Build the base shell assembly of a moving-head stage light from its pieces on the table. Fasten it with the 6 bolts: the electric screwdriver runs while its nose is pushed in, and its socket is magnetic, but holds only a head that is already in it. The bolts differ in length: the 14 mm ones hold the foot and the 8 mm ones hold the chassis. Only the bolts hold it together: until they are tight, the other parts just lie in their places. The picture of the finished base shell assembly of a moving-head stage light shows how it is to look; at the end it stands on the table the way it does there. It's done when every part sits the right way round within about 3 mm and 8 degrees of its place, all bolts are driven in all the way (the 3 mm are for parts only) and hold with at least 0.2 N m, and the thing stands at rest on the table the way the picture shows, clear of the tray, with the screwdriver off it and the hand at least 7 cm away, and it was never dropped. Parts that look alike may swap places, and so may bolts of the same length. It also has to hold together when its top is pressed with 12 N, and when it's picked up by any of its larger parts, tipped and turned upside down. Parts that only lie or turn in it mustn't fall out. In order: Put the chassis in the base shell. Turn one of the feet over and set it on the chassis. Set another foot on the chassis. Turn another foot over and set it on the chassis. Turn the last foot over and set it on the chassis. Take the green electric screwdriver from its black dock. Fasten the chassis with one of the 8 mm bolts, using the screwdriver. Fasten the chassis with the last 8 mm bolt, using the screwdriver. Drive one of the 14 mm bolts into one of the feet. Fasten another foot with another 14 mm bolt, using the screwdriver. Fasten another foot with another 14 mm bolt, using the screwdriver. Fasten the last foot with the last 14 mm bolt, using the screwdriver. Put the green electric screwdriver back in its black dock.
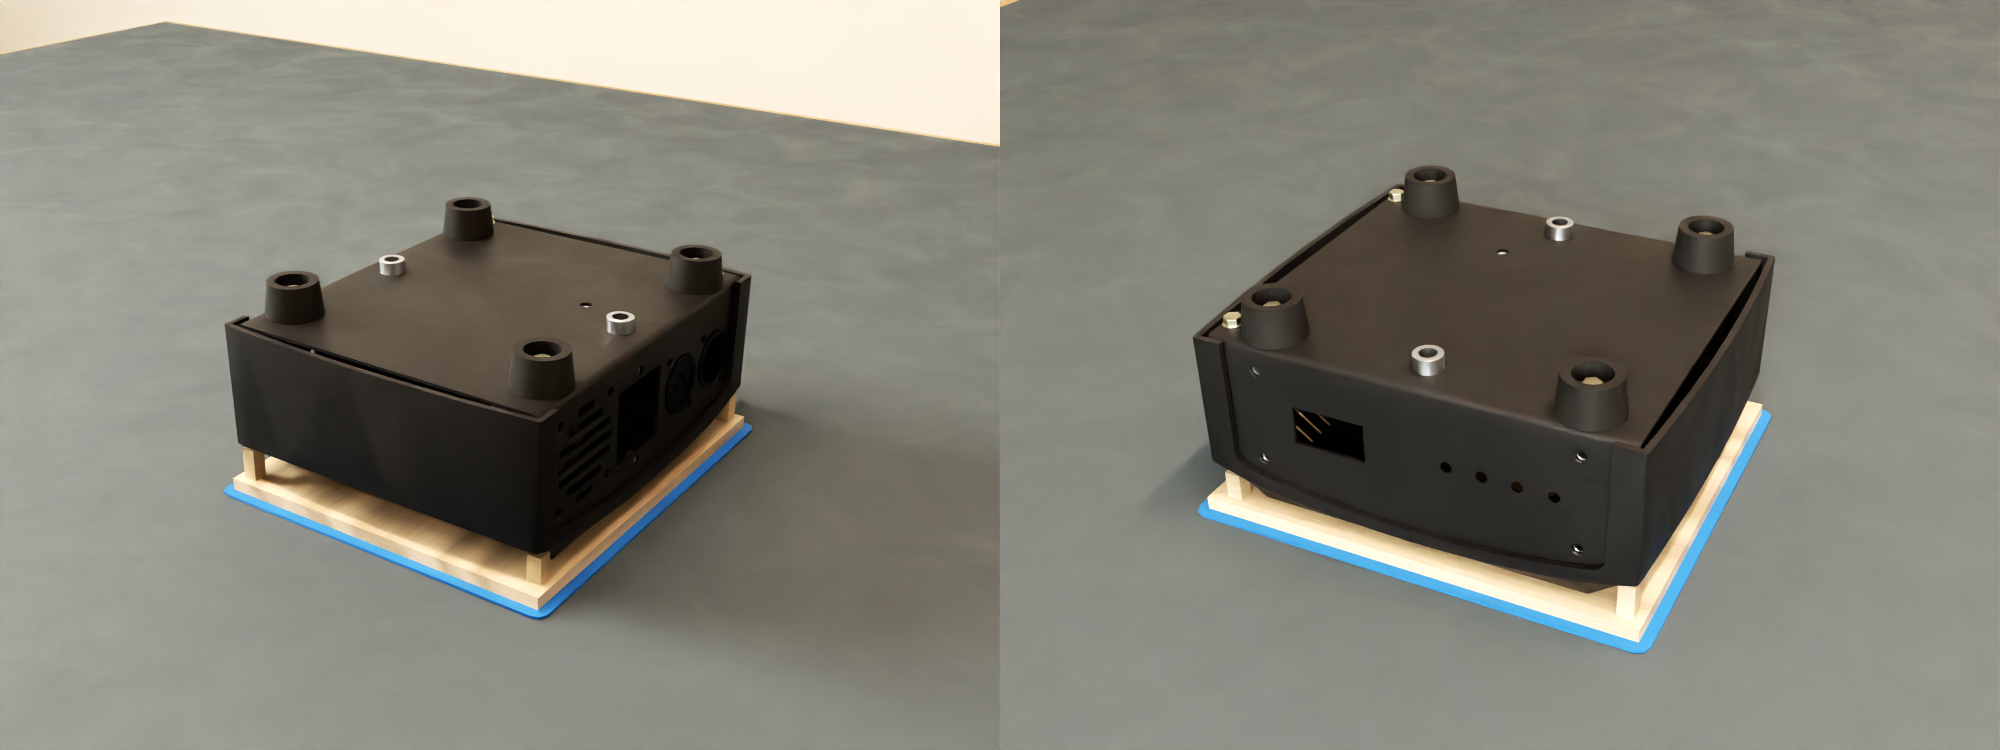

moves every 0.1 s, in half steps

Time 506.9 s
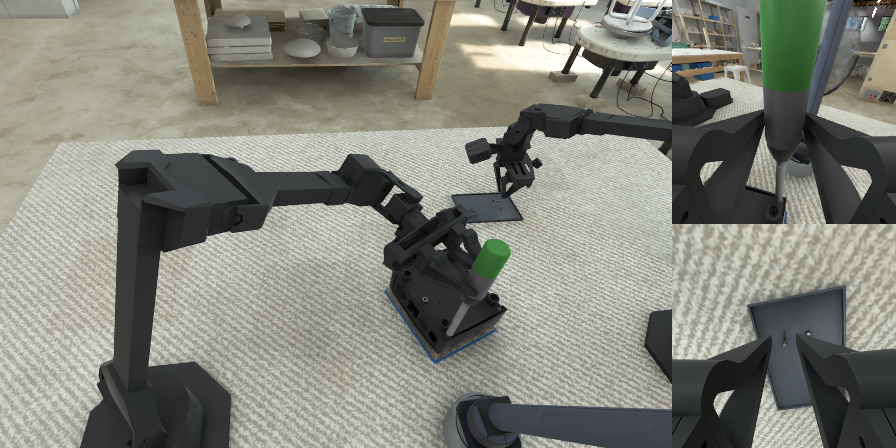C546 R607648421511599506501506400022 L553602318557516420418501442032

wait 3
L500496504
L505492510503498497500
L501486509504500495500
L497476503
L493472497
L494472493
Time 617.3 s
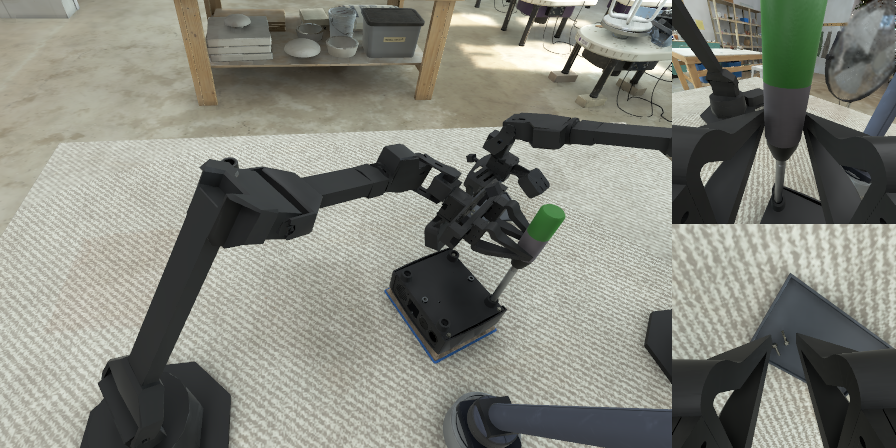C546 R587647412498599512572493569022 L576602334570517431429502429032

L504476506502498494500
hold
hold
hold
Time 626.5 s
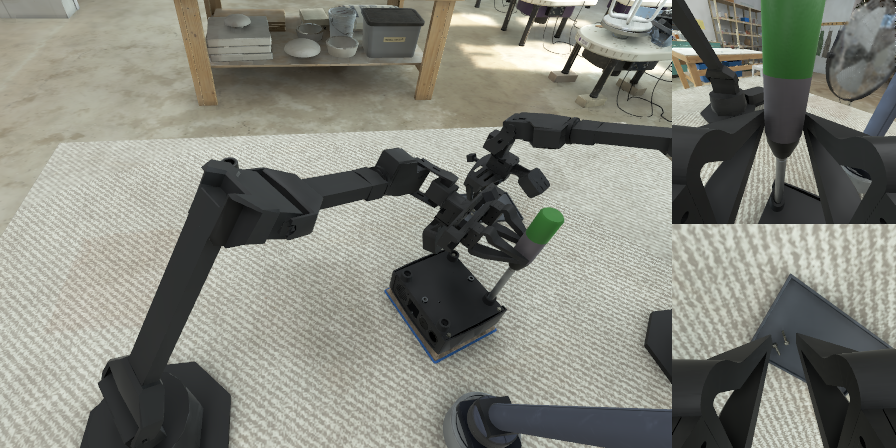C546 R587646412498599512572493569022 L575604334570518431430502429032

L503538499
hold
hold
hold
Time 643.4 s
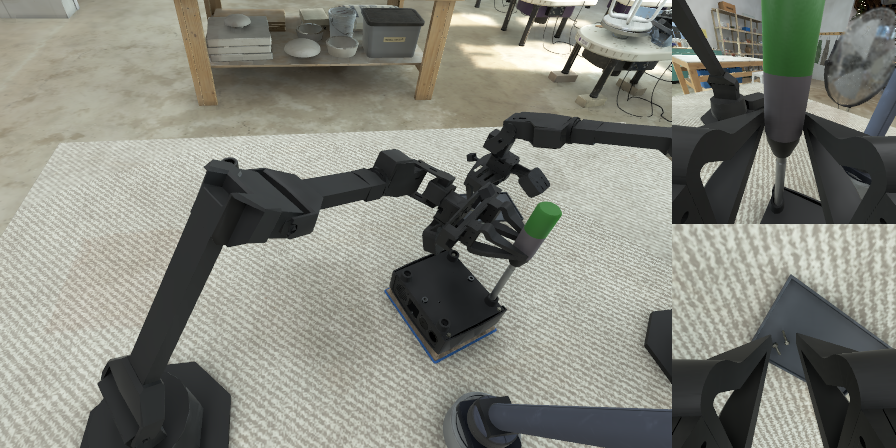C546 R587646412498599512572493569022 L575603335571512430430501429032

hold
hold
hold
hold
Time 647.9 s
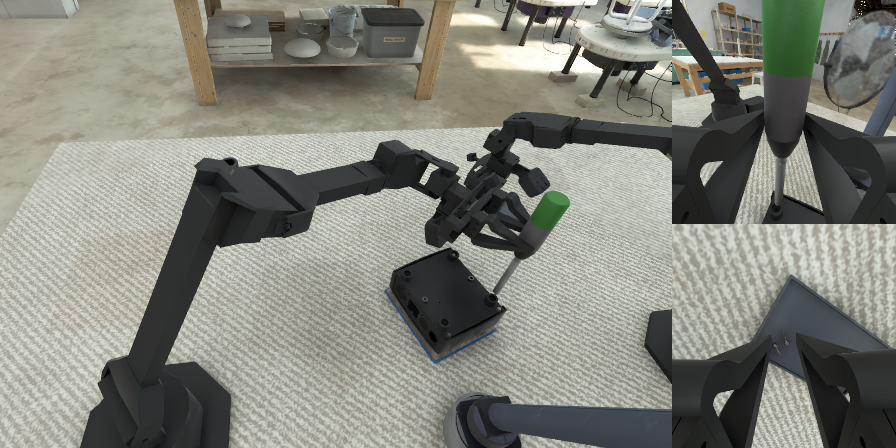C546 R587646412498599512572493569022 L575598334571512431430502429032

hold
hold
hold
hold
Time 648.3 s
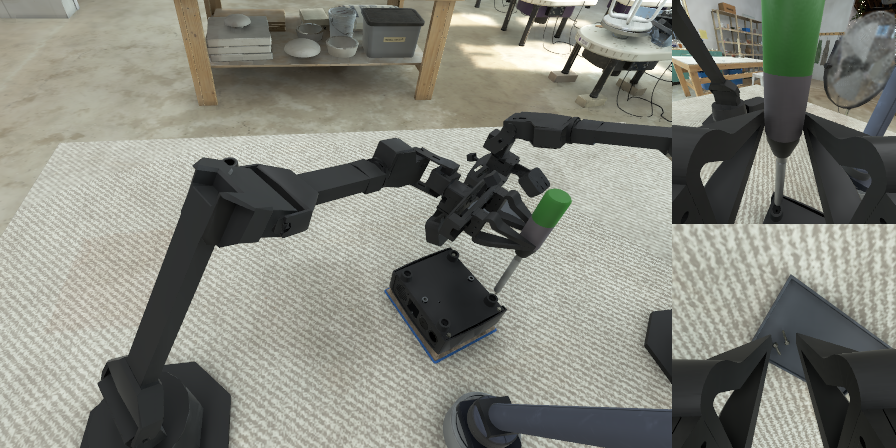C546 R587646412498599512572493569022 L575597334571512431430502429032

hold
hold
hold
hold
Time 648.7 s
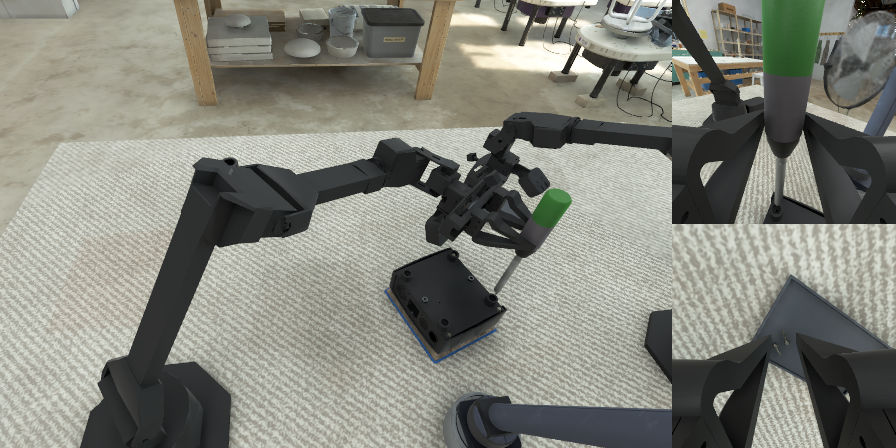C546 R587646412498599512572493569022 L575597334571512431430502429032

hold
hold
hold
hold
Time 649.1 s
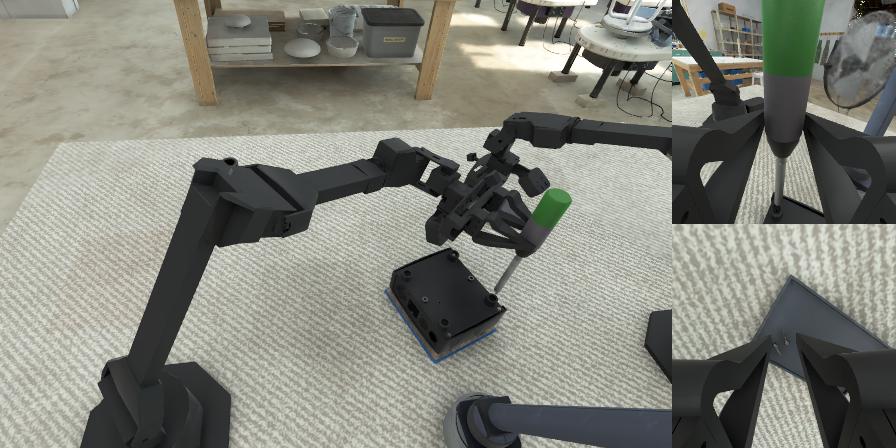C546 R587646412498599512572493569022 L575597334571512431430502429032

hold
hold
hold
hold
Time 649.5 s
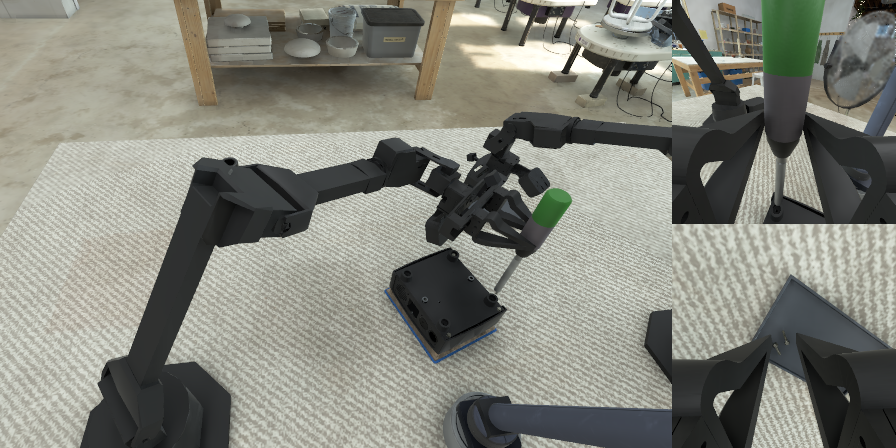C546 R587646412498599512572493569022 L575597334571512431430502429032

hold
hold
hold
hold
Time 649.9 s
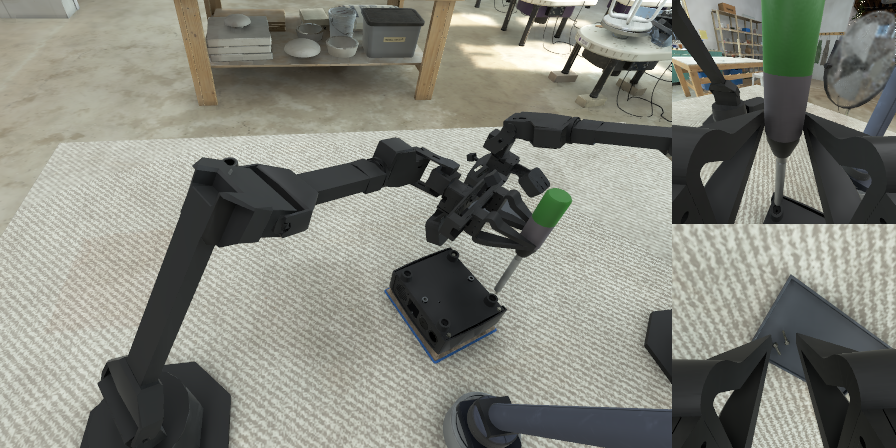C546 R587646412498599512572493569022 L575597334571512431430502429032

hold
hold
hold
hold
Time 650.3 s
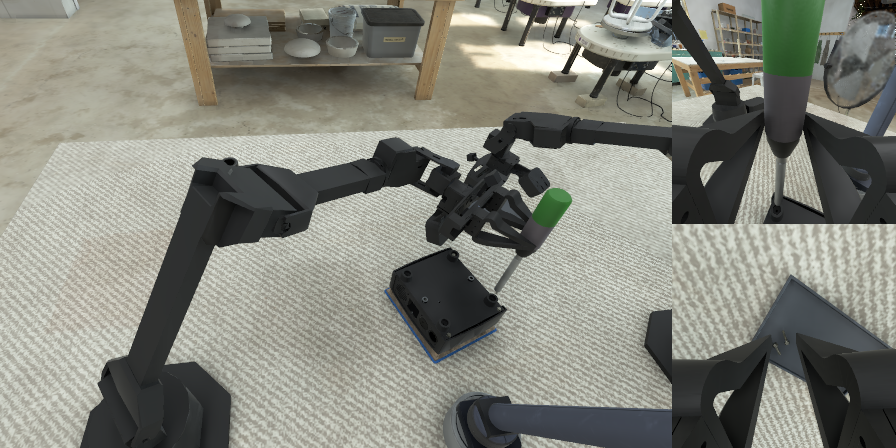C546 R587646412498599512572493569022 L575597334571512431430502429032

hold
hold
hold
hold
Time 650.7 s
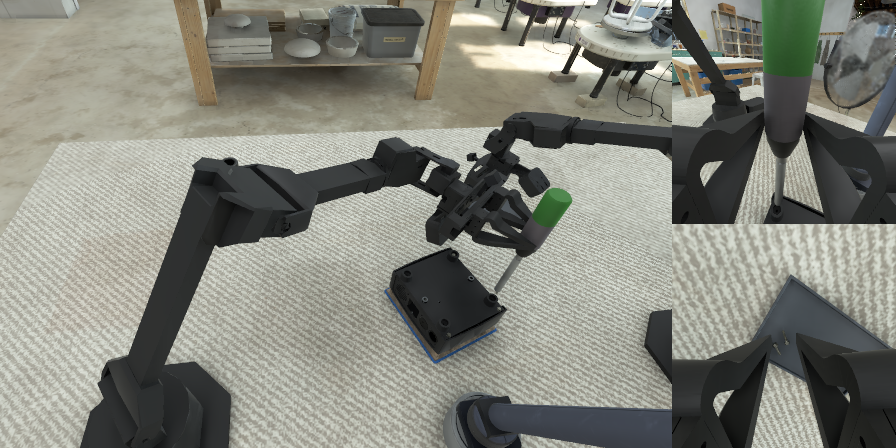C546 R587646412498599512572493569022 L575597334571512431430502429032

hold
hold
hold
hold
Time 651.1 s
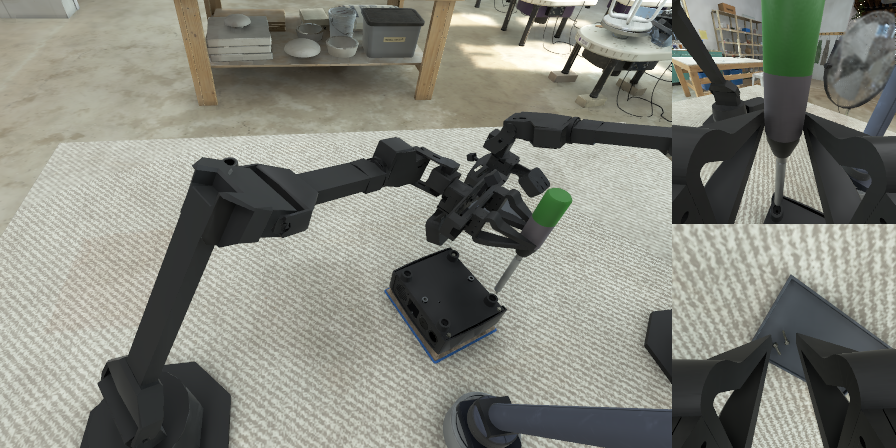C546 R587646412498599512572493569022 L575597334571512431430502429032

hold
hold
hold
hold
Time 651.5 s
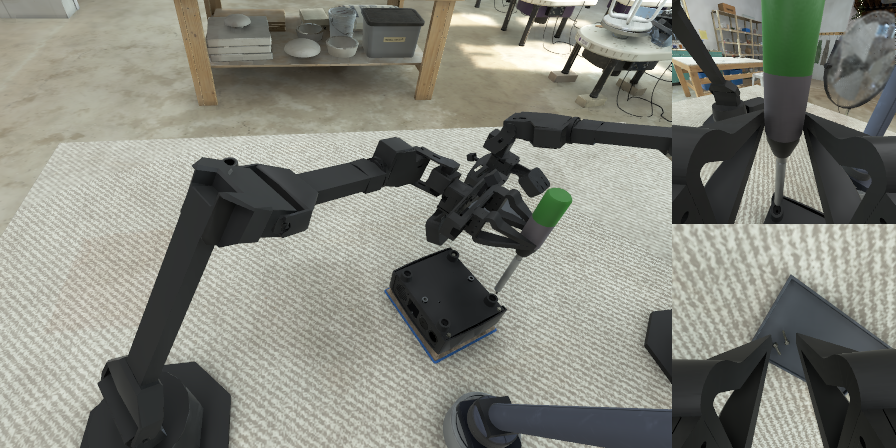C546 R587646412498599512572493569022 L575596334571512431430502429032

hold
hold
hold
hold
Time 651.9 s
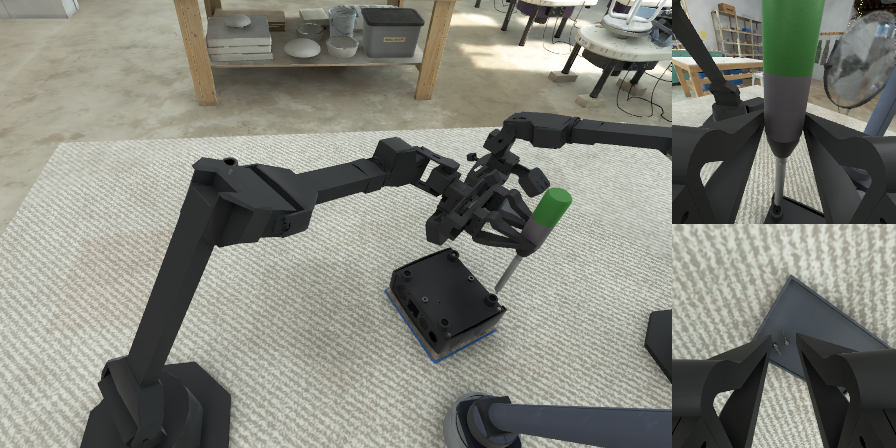C546 R587646412498599512572493569022 L575596334571512431430502429032

hold
hold
hold
hold
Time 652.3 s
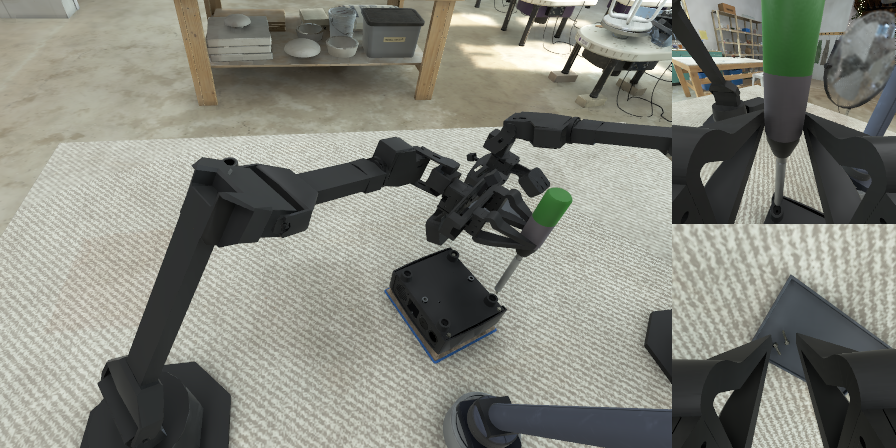C546 R587646412498599512572493569022 L575596334571512431430502429032

hold
R494478504502500505500 L496440494
R494478504497504503500 L496436494
R495478502490510503500 L496430494
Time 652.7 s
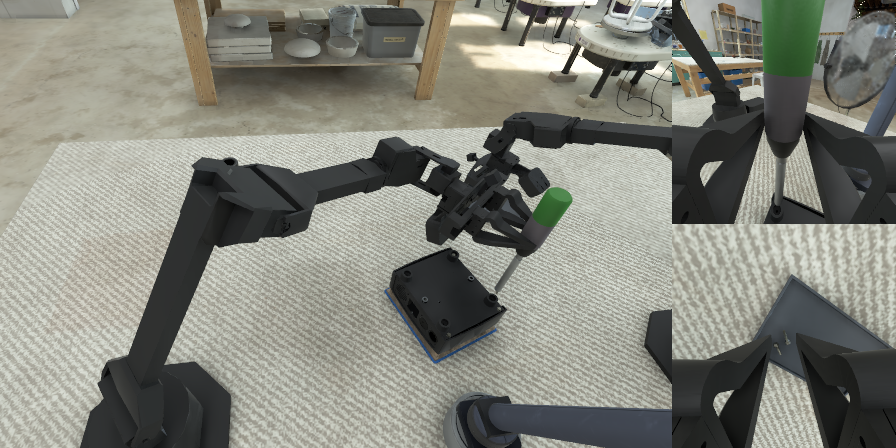C546 R587646412498599512572494569022 L575596334571512431430502429032

R494472500478518500500 L496420500507498488500
R495468496466528500500 L494408510507494488500
R494458489456536498500 L494400526507486488500
R491450484448540497500 L493396545507478488500
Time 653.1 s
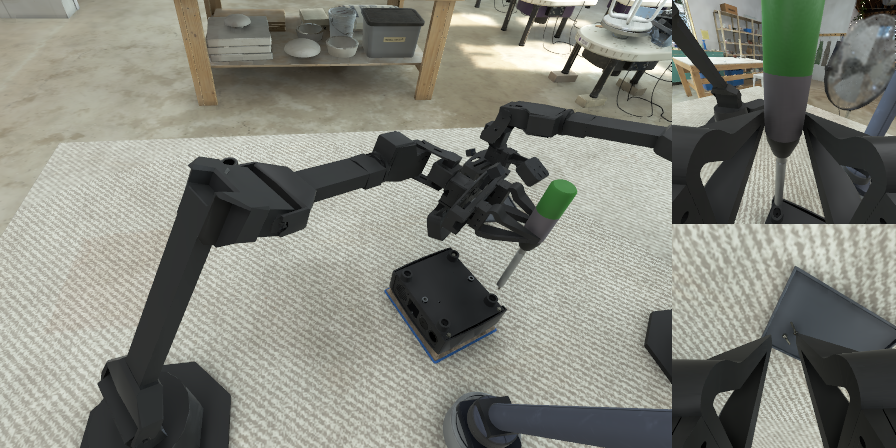C546 R586643410500600495580503559022 L575593335572512432431501427032

R489448479443542497500 L492402565507468488500
R486446475441540498500 L492408581505462487500
R486446475441540498500 L495404590506456485500
R486446475442540499500 L496400593508454486500
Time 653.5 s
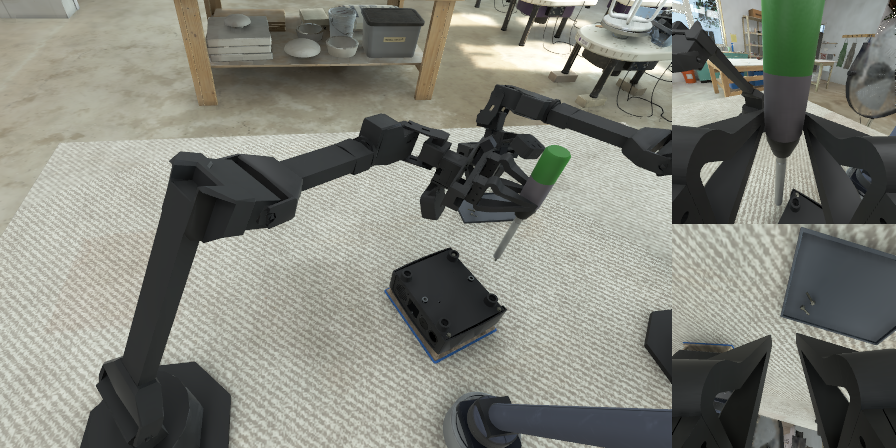C546 R585638407499594466591515538022 L575588345582513444443502418032

R485446473442540501500 L494396592508454486500
R485444473442540501500 L493394590508456486500
R484446470440540500500 L490392591510456485500
R486446469440538500500 L490396591510456487500
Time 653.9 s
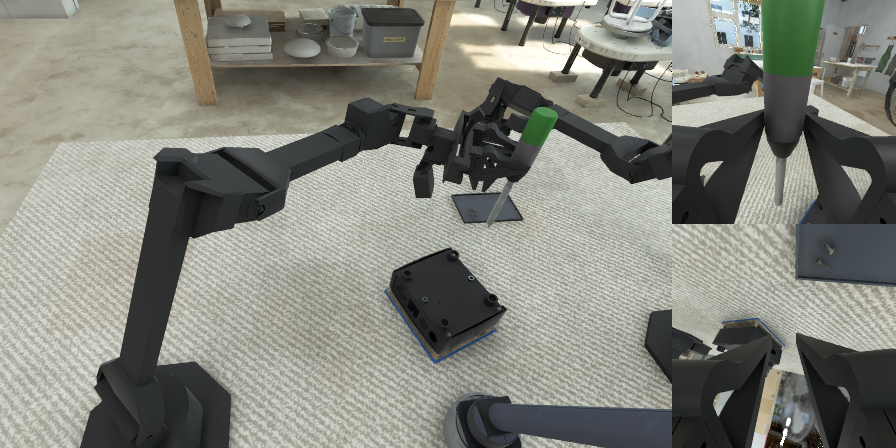C546 R583631402489578438598520508022 L576583361593513466465502406032

R484434468443538504500 L494416588507458488500
R484418468447538505500 L497436578505462491500
R485420466445538504500 L498442559505472491500
R488414465447538505500 L499444540505480491500
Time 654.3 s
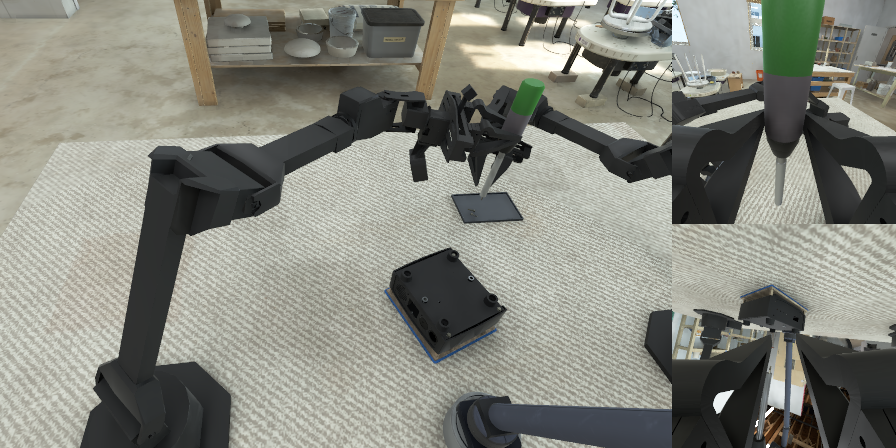C546 R580626396475554419597514479022 L576580376598513487487503401032

R485414466448538506500 L498450523
R486420464451538505500 L498458512505494493500
R483430461460532504500
R479438460469524503500
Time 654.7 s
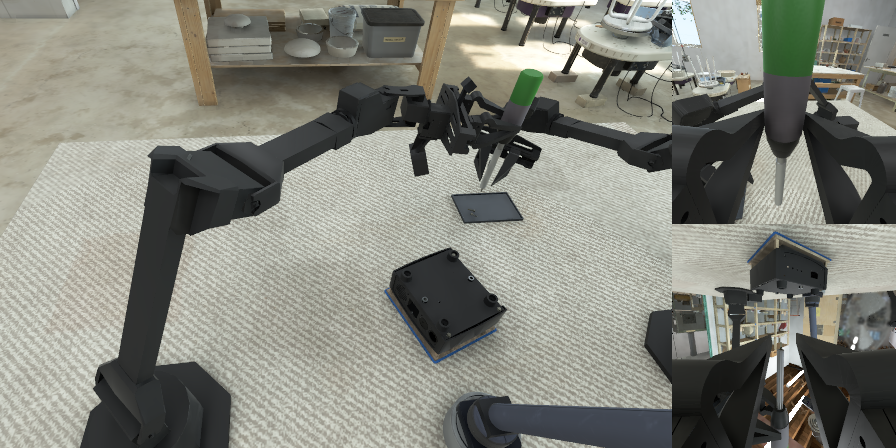C546 R578618390456525414589500455022 L576577379599512493493504400032

R477448459483516506500
R478456462
R481460467
R486462475
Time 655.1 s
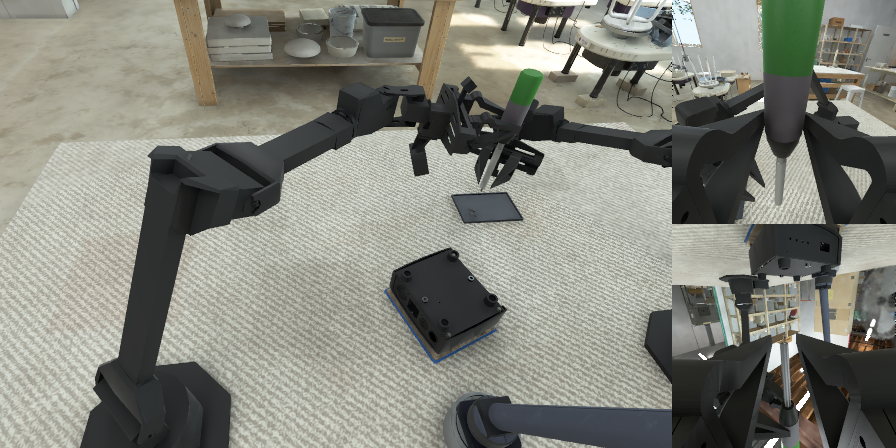C546 R575615384450516415586495449022 L576577379599512493493504400032

R491464486
hold
hold
hold
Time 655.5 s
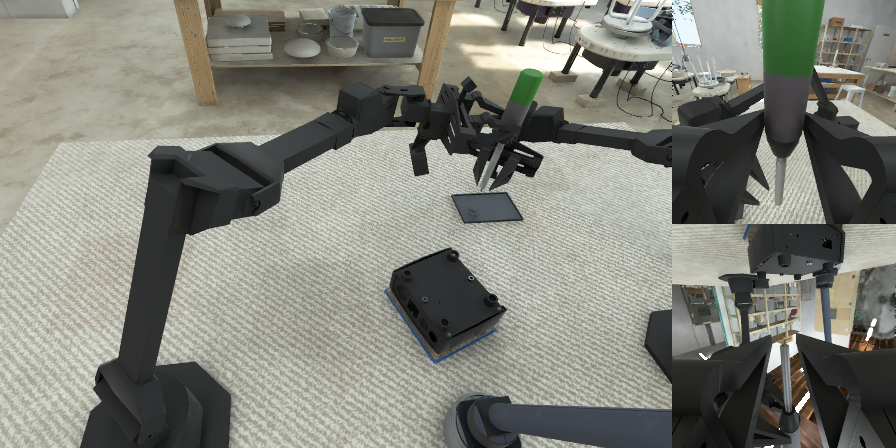C546 R574615383450516415586495449022 L576577379599512493493504400032

hold
R497466497506500507500
hold
hold
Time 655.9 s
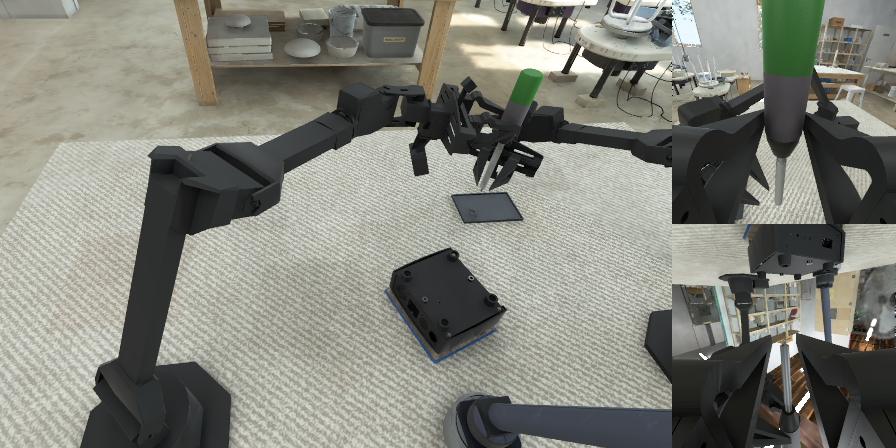C546 R574615383450516415586495449022 L576577379599512493493504400032

hold
hold
hold
hold
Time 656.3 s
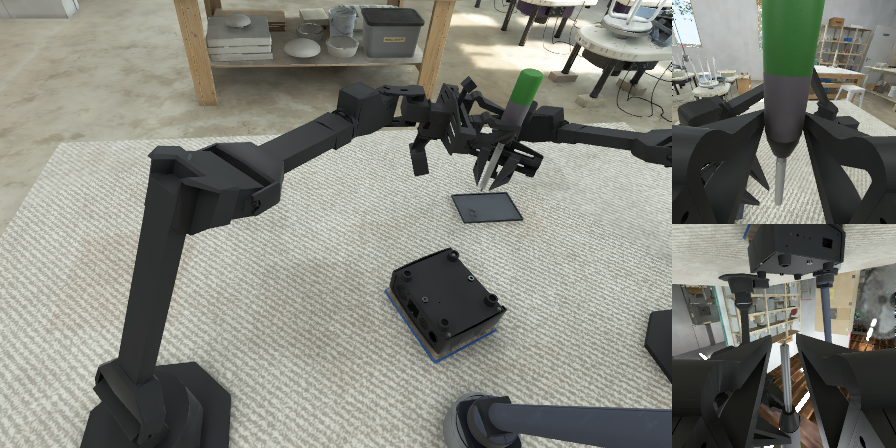C546 R574615383450516415586495449022 L576577380599512493493504400032

hold
hold
hold
hold
